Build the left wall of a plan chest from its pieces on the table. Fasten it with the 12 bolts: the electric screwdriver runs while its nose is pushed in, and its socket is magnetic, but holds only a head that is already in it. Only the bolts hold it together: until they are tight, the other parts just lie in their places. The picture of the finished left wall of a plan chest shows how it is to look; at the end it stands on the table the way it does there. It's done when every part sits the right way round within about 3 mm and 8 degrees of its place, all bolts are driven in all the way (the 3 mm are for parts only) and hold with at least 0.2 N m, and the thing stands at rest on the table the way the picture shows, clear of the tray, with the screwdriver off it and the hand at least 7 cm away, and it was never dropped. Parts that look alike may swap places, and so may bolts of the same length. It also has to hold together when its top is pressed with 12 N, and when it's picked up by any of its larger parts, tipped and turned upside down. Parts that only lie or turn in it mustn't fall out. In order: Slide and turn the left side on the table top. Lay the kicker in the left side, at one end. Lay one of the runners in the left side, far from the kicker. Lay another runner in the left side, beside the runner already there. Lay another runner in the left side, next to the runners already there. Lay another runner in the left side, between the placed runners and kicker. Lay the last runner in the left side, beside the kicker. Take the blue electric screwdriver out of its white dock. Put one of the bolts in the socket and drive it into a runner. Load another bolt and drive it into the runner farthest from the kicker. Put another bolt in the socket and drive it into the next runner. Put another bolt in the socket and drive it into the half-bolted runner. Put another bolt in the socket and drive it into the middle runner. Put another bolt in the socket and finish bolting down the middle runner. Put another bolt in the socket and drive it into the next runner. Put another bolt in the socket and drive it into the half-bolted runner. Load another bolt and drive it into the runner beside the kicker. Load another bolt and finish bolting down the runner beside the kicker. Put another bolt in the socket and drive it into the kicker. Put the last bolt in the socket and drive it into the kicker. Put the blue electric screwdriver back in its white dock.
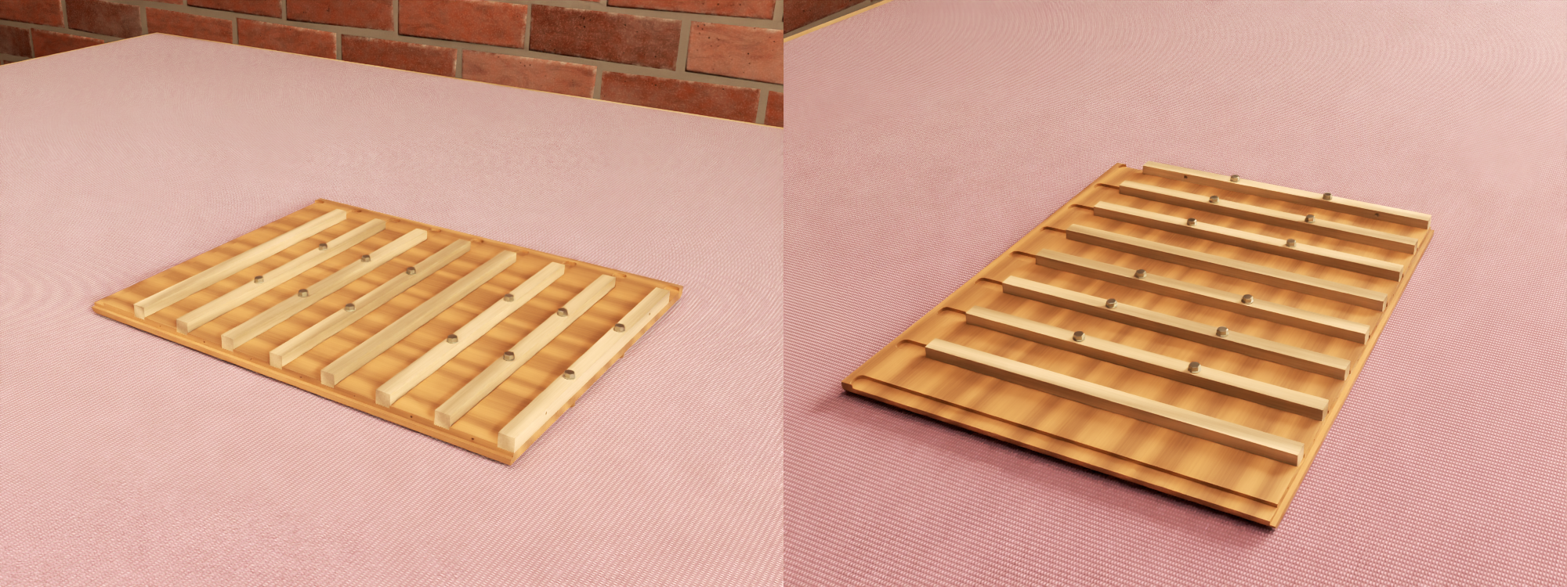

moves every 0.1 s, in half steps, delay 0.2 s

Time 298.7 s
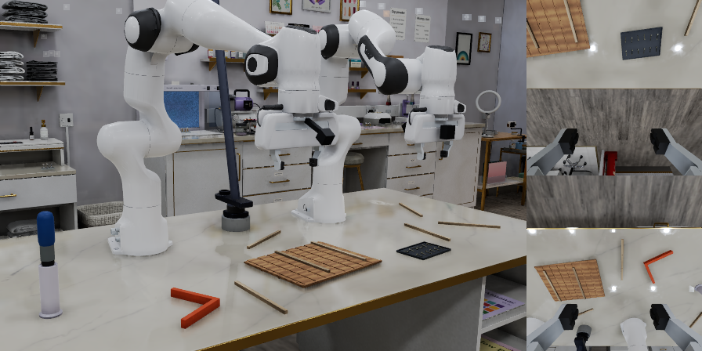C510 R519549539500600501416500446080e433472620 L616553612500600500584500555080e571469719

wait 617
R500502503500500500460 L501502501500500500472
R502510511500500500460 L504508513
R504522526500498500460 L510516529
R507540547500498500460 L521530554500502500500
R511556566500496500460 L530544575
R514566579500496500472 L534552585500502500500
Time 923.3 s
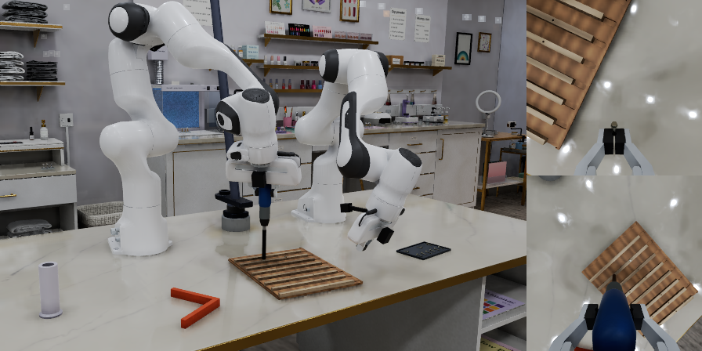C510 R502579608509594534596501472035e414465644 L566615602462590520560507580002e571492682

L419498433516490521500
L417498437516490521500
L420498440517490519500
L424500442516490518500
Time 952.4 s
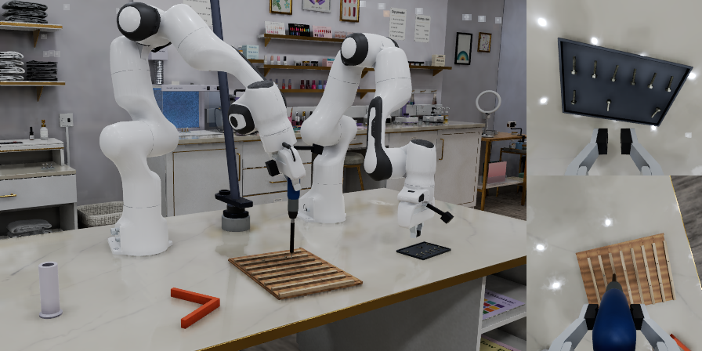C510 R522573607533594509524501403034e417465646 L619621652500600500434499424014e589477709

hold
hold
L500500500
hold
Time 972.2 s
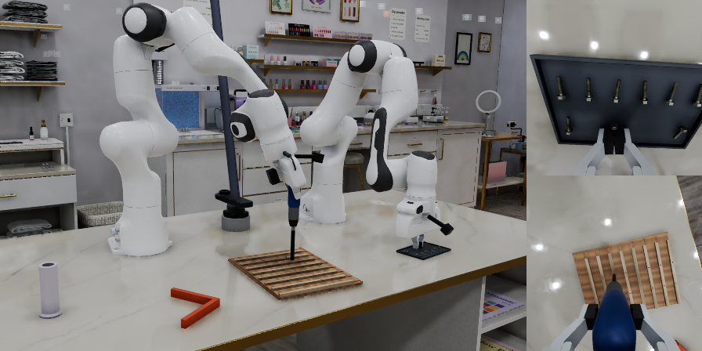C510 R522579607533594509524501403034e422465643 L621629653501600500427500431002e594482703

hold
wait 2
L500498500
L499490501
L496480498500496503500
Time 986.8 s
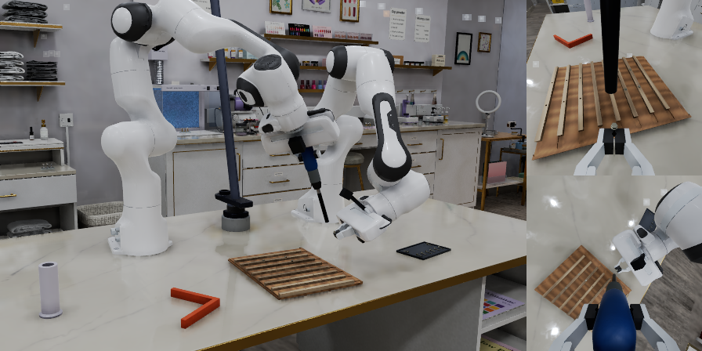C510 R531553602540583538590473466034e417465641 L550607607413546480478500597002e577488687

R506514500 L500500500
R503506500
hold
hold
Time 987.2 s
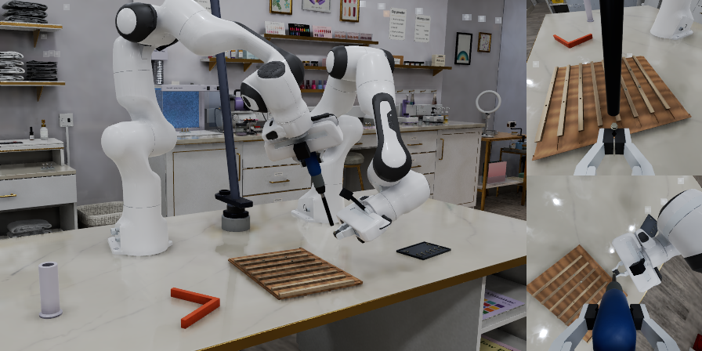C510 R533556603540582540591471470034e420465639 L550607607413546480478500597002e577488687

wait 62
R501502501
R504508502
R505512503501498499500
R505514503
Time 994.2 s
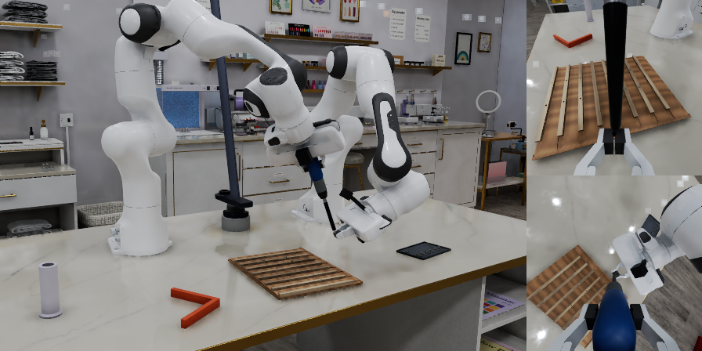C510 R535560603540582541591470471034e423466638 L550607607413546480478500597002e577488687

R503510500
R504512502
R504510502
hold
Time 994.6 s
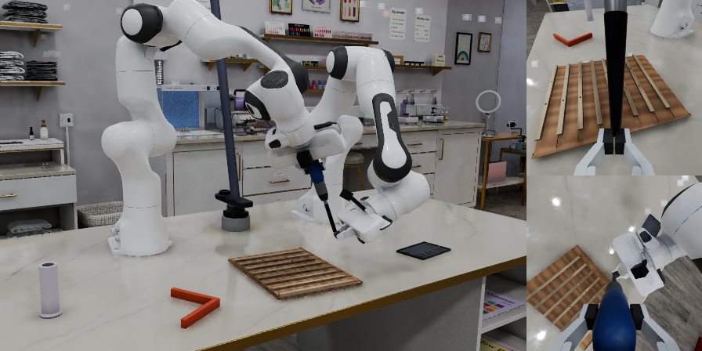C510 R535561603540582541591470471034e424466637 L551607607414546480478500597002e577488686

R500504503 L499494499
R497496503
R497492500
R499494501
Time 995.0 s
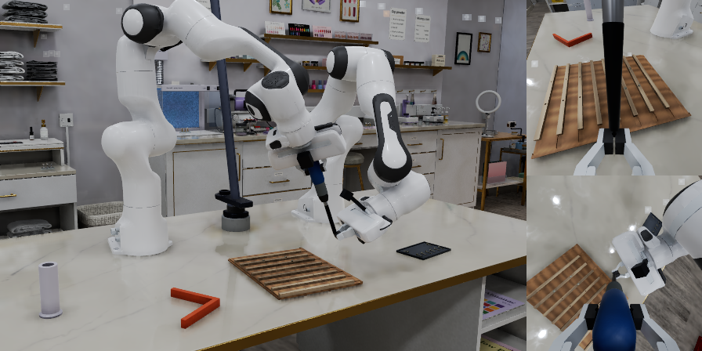C510 R535562603540582541591471471034e424466637 L551607607413546480478500597002e577489686

hold
hold
hold
hold
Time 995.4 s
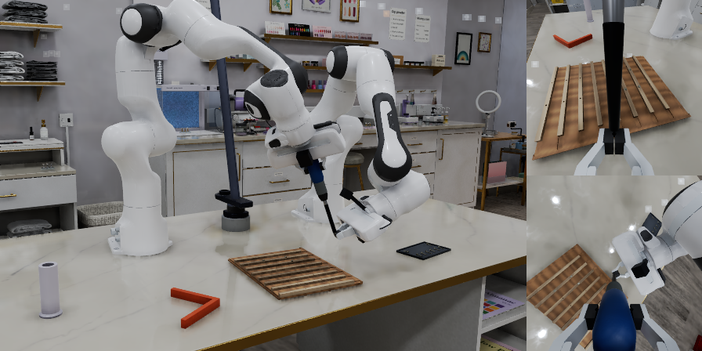C510 R535561603540582540591470471034e424466637 L551607607413546480478500598001e577488687

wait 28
L500502500500498500519
hold
R500498500 L500500500500500500500
hold
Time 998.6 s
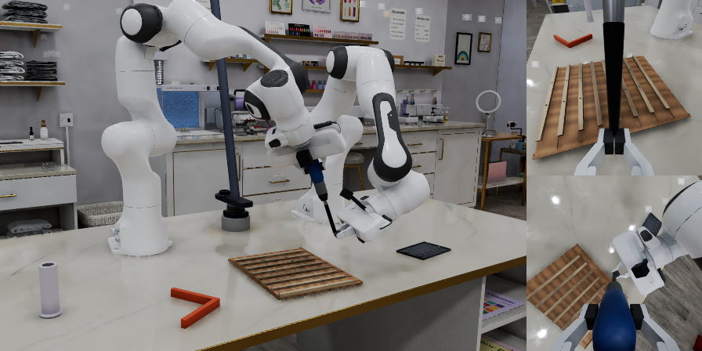C510 R535561603540582540591470471034e424466637 L551607607413546480477500597002e577488687

hold
hold
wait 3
R496498498 L508496500
R490498498500502500500 L520490504500500500496
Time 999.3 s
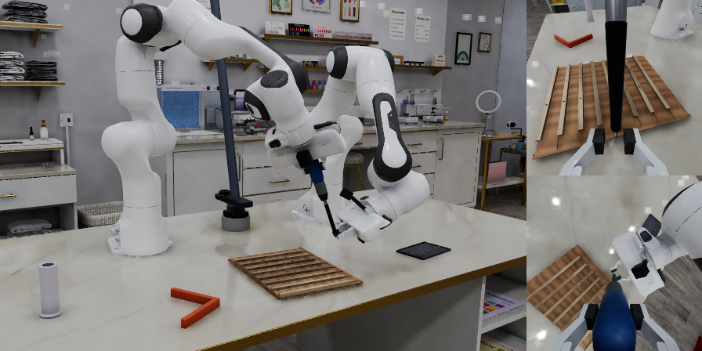C510 R535561603540582541591471471034e424466637 L551607607413546480477500597020e577488687

R480500496500506503500 L536486511497502494500
R471502494498514507500 L550488517495506486496
R462504491499528514500 L568496522489514470500
R458506492500542518500 L583510530483522451500
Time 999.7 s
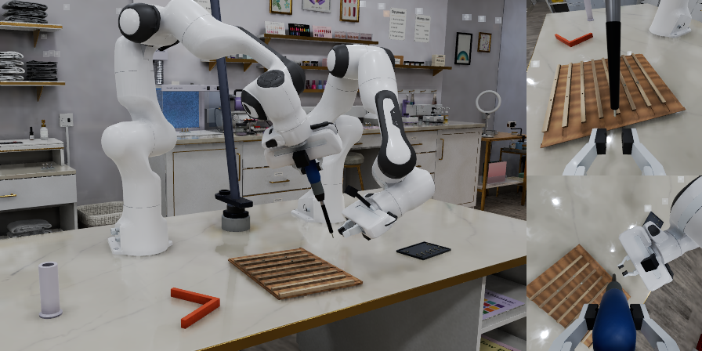C510 R533561603540582540591471469034e422466638 L554605608414547480478501598016e577487688

R455512492500550521500 L591522536478530439500
R454514493500554521500 L596530538480536435500
R452514495500558521500 L598532538484540437503
R452512495503558519500 L597528537485544438500
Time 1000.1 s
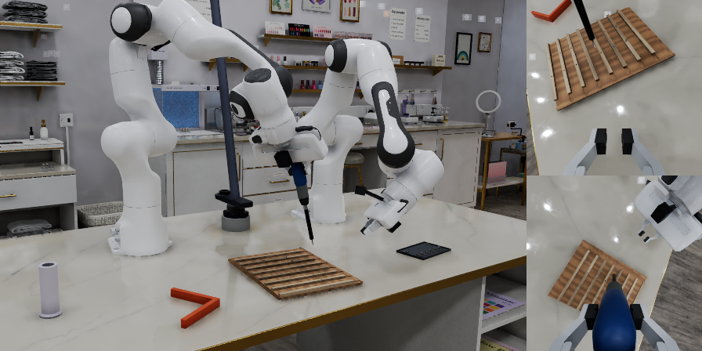C510 R525563601539587529581483445034e416465642 L571607614429569484495517598016e576482694

R454512493505558514500 L598526538489546443496
R454510493506558513500 L596522538492548446500
R458512495507550510500 L598518538496548450496
R466516495505540509500 L596516538498550456500
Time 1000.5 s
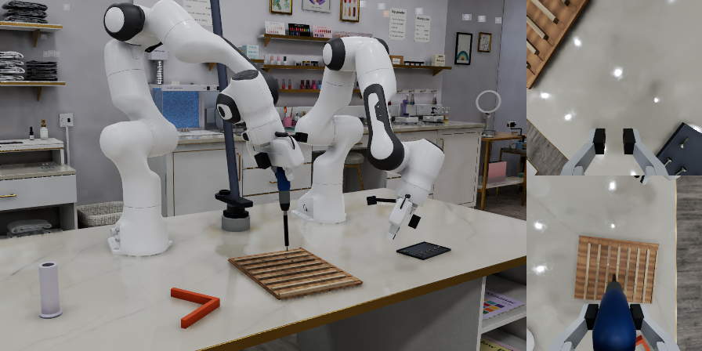C510 R513567600536592515548495412034e410465649 L594613622464593493539522590018e574480696

R478522496504524504500 L593520541501550462500e501508489
R490524498501510501500 L586526539502548469500
R496522501 L566530529501538477500
R500516503 L548534521501524486503
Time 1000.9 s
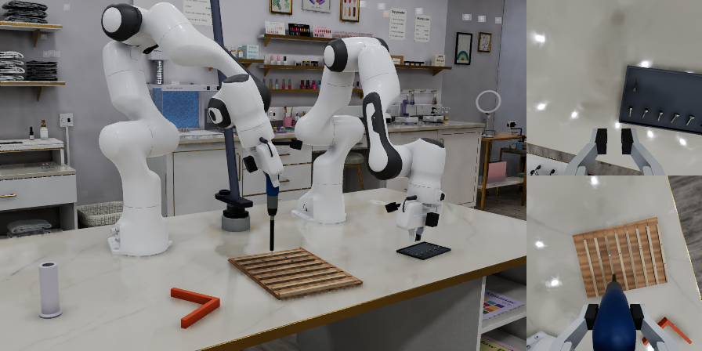C510 R507570599534594509525501403034e407465653 L614617630491600499573507569015e575480695

R501506501500500500500 L524528508502512493500
L508520503500504497496
L501510499
hold
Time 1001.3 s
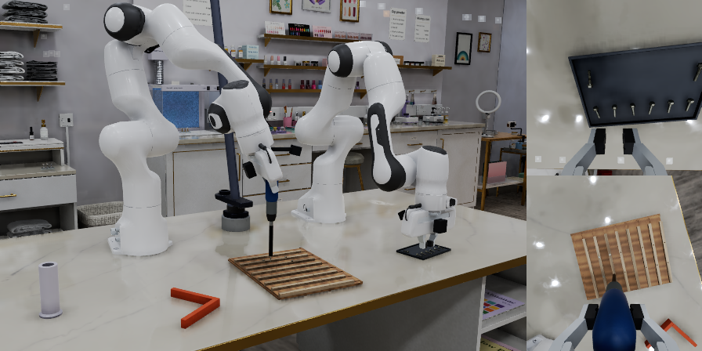C510 R507574599534594509524501403034e409465651 L623623634499600501583500556018e577484692

hold
hold
hold
hold
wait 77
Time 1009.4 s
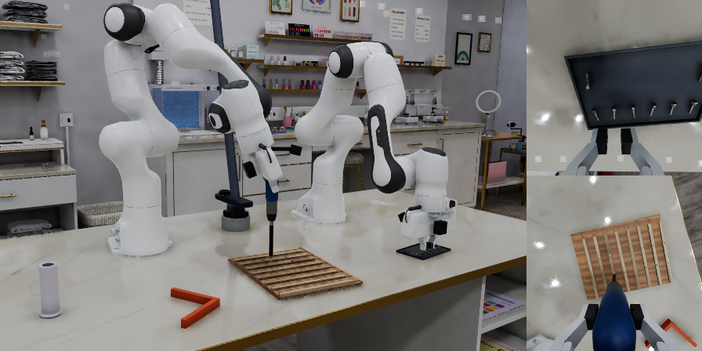C510 R507573599534594509524501403034e409465651 L623624634500600500583500556014e578485691

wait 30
L500500500500500500496
R499500499 L499502501500498500500
R499504499 L498506504500496500496
R497506500 L497510505500494500500
R496506501 L497512505500494500500
R497504500 L497512503
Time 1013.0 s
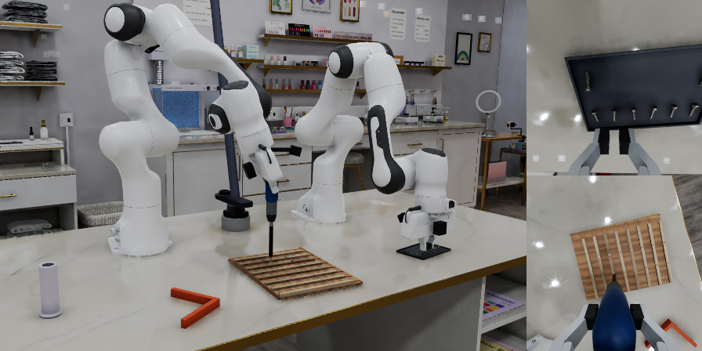C510 R507574599534594509524501403034e409465651 L623624634500600500582500558010e578485691

R500502500 L499510501
L500510500500500500503
L500508500
R500500500 L500508500
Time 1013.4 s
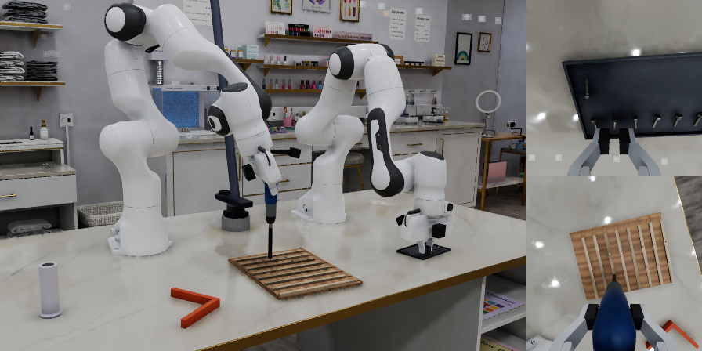C510 R507575599534594509524501403034e410465650 L622627635500600500580500559010e578486689

L500506500500500500496
hold
L500502500
L501502499
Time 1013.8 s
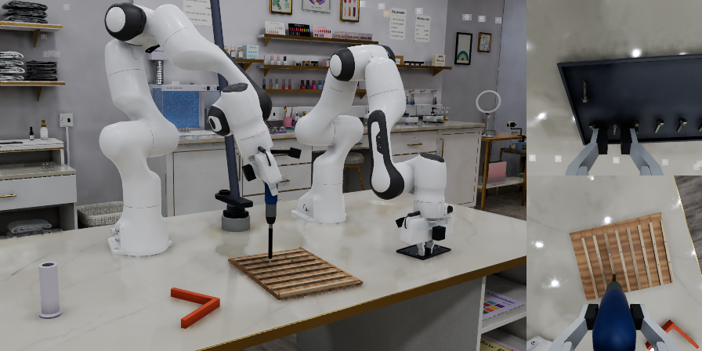C510 R507575599534594509524501403034e410465650 L622628635500600500580500559013e579487688

hold
hold
L500502500
hold
hold
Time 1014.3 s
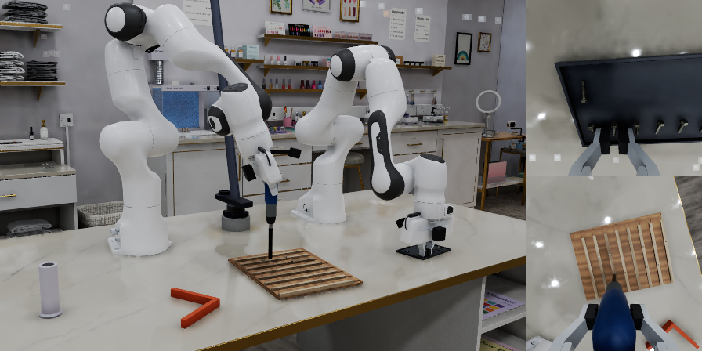C510 R507575599534594509524501403034e410465650 L622629635500600500580500559009e579488688

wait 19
R499498499
hold
hold
hold
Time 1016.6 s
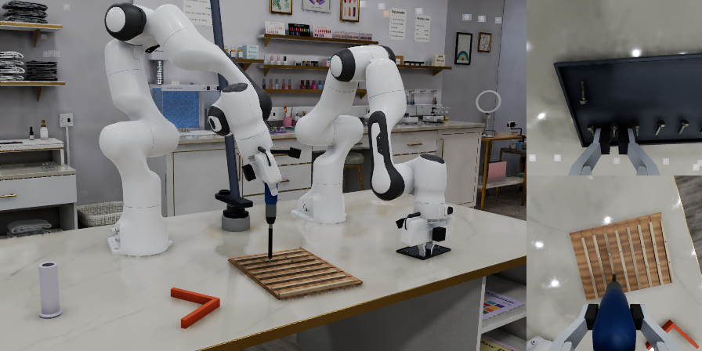C510 R507575599534594509524501403034e410465650 L622629635500600500580500559009e579488688

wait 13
R500500500
R500502500
hold
hold
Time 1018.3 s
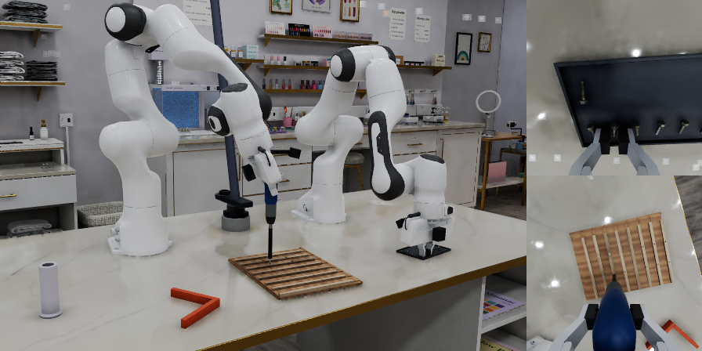C510 R507576599534594509524501403034e410465650 L622629635500600500580500559009e579488688

R500500500
hold
R500500500
hold
R500500500
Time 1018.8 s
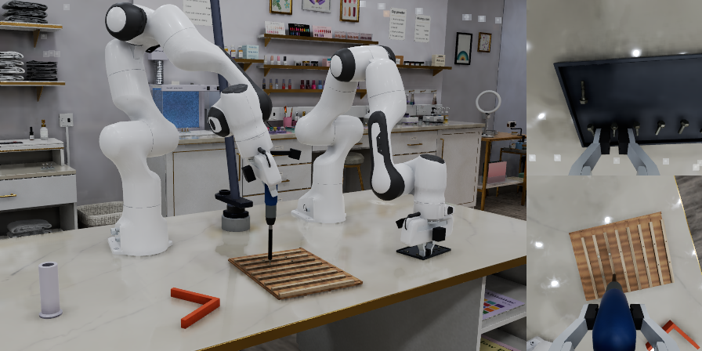C510 R507576599534594509524501403034e410465649 L622629635500600500580500559009e579488688

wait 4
Re493500490
hold
hold
hold
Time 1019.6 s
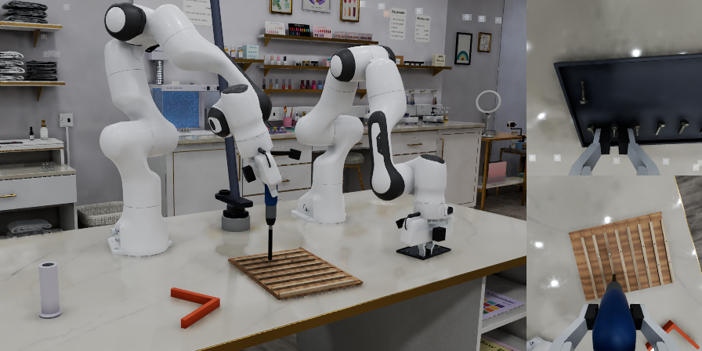C510 R507576599534594509524501403034e410465649 L622629635500600500580500559009e579488688

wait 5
L500500500500500500497
R499502499
R499504499
R500508500 L500500500500500500497
R500510500
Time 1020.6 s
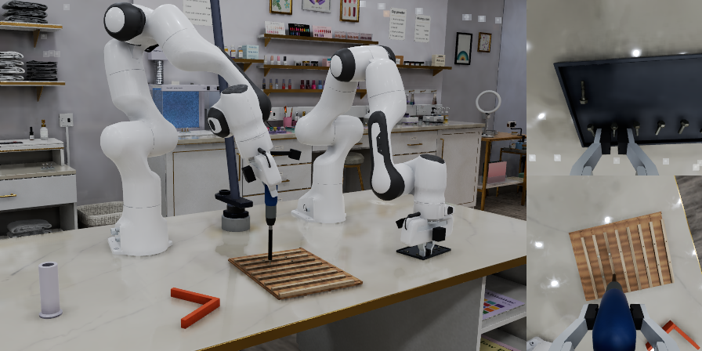C510 R507576599534594509524501403034e410465648 L622629635500600500580500559007e579488688

R500512500
R500510500 L500500500500500500505
R499508501
R499508501
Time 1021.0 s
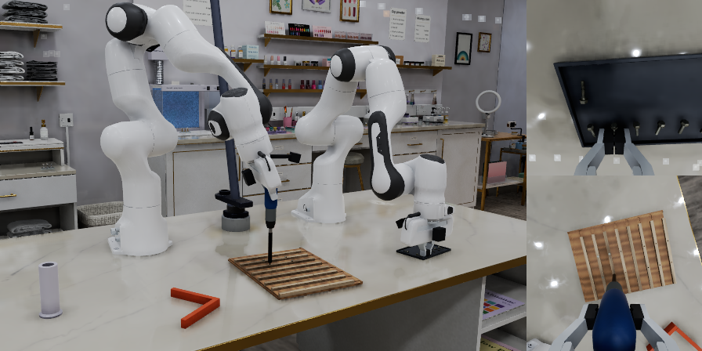C510 R507578599534594509524501403034e411465647 L622629635500600500580500559002e579488688

R500508500
hold
R500508500
hold
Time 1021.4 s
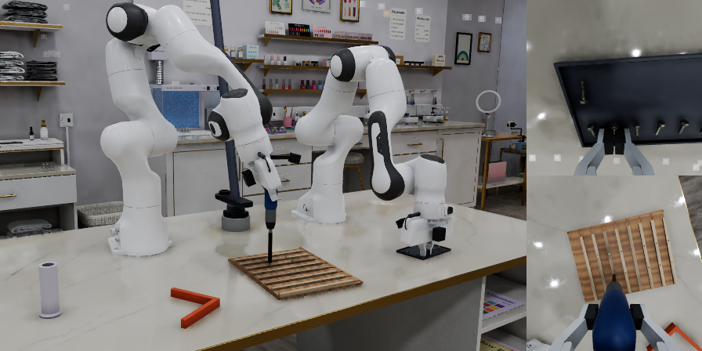C510 R507579599533594509524501403034e412465646 L622629635500600500580500559002e579488688

hold
R499508501
hold
hold
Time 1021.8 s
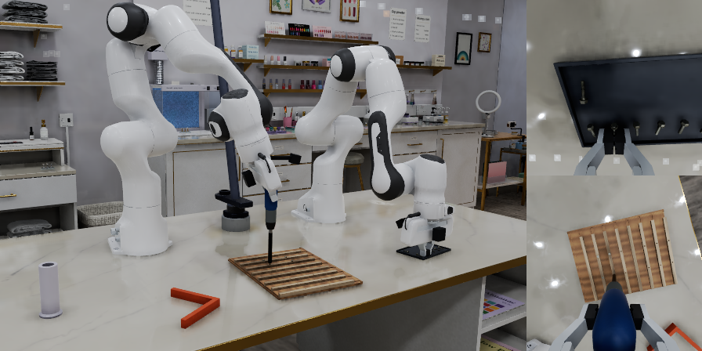C510 R507579599533594510524501403034e412465646 L622629635500600500580500559002e579488688

hold
R499508501
hold
R499506501
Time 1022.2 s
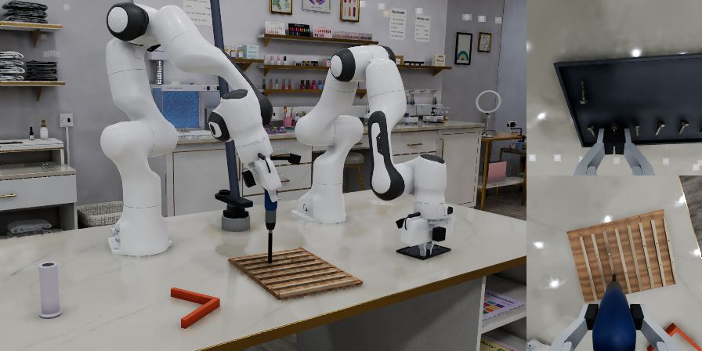C510 R507579599534594510524501403034e412465646 L622629635500600500580500559002e579488688

R500504503
R501502501
hold
hold
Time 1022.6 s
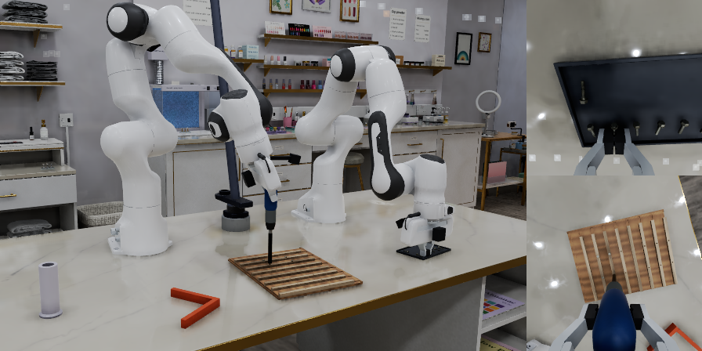C510 R506579599534594509524501403034e412465646 L622629635500600500580500559002e579488688

hold
R499504501
hold
hold
